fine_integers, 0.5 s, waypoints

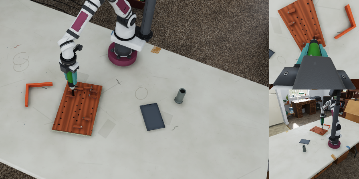R 391 -109 165, 0 0 -100, -19 -98 0, 34. Camera 1062 356 1255, -56 -13 -82, -37 92 11
39117,-10913,16548,31235,-2982,-35,3399

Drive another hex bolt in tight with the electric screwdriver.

39117,-10911,16217,31229,-2988,1,46
